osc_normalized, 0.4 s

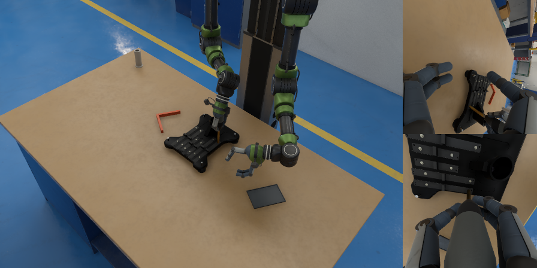R 344 89 151, -3 -3 -100, -96 -26 3, 18, tips 0 -22 144, 12 13 146, -12 14 147. L 500 304 172, 53 -54 -66, 18 -69 70, 59, tips 0 39 138, 12 -38 139, -12 -38 139. Base. Camera 1298 857 1330, -52 -48 -71, -69 72 2

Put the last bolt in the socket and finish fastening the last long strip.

[0.004, 0.000, 0.073, 0.000, 0.000, 0.000, 0.95, 0.000, 0.000, 0.000, 0.000, 0.000, 0.000, 0.000, 0.000, 0.000, 0.002, 0.001, -0.002, 0.000, 0.000, 0.000, 0.05, 0.000, 0.000, 0.000, 0.000, 0.000, 0.000, 0.000, 0.000, 0.000, 0.000, 0.000, 0.000]
